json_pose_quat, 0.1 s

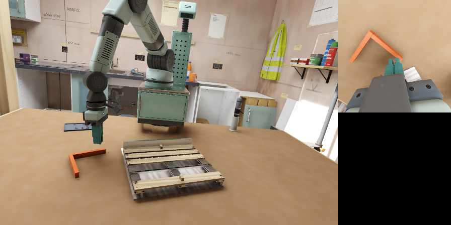R 358 -245 825, 1 6 -100, -100 9 0, 6. Camera 1062 -43 1160, -96 8 -27, 5 99 11
{"arm": {"position": [0.358, -0.245, 0.825], "rotation": [0.021, -0.673, 0.739, 0.019], "gripper": 0.006}}

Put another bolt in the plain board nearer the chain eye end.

{"arm": {"position": [0.381, -0.199, 0.828], "rotation": [0.073, -0.728, 0.676, 0.082], "gripper": 0.000}}
